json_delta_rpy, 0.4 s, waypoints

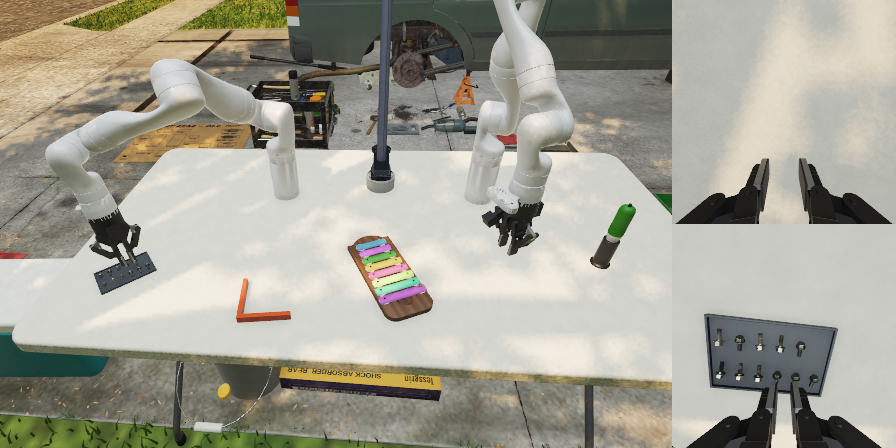R 470 -695 61, 8 10 -99, -75 66 1, 13. L 420 319 111, 0 -1 -100, -91 -41 0, 30. Camera 1209 -29 790, -78 -9 -62, -9 100 -3

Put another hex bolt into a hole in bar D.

{"right": {"position": {"x": -0.9, "y": -12.6, "z": -4.0}, "rotation": {"roll": -0.2, "pitch": -0.5, "yaw": -4.5}}, "left": {"position": {"x": -0.4, "y": -0.6, "z": 0.4}}}
